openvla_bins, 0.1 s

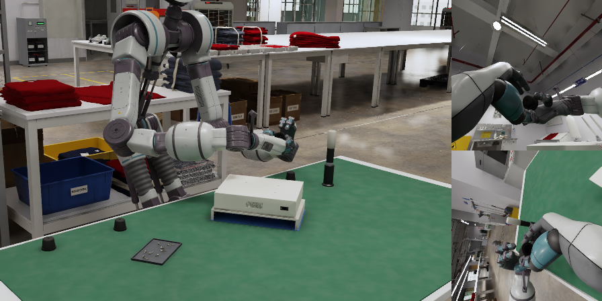R 209 -52 2159, 29 -25 93, 83 54 -11, 30, tips 21 32 153, 34 82 154, 9 83 154. L 219 -58 2196, -28 25 -93, -28 90 33, 56, tips 21 -20 153, 33 -96 154, 9 -96 154. Base. Camera 715, 3 -97 -26

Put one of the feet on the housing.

128 129 127 126 128 129 32 128 128 128 128 128 128 128 128 128 130 127 135 130 130 129 120 128 128 128 128 128 128 128 128 128 128 128 128
